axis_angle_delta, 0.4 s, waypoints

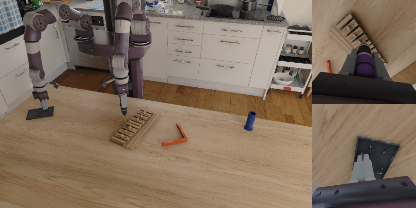R 423 -321 26, 3 -7 -100, 63 78 -4, 2. L 476 213 180, 1 0 -100, -89 -45 -1, 36. Base. Camera 1397 602 876, -79 -19 -58, -23 97 0

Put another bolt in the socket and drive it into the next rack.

right position: 1.3 4.8 3.2; rotation: 0.57 -0.16 -0.81 8.2; gripper: 0.0
left position: -0.1 0.0 -0.3; rotation: -0.67 -0.74 -0.08 0.2; gripper: 2.6
base: 0.0 0.0 0.0
